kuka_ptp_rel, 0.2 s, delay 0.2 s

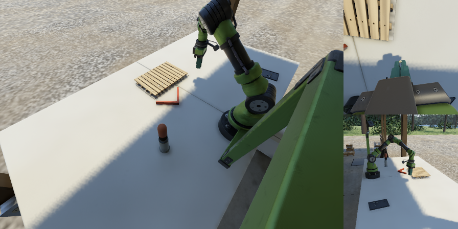R joints -12 47 -59 96 20 76 -97, 386 -214 843, -5 -2 -100, 29 -96 0, 6. Camera 29 445 1297, 40 -44 -80, -74 -67 0

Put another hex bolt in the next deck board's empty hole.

PTP_REL {A1 -5.60, A2 -1.97, A3 0.29, A4 3.93, A5 8.13, A6 -5.73, A7 0.36}
GRIP(0.1)
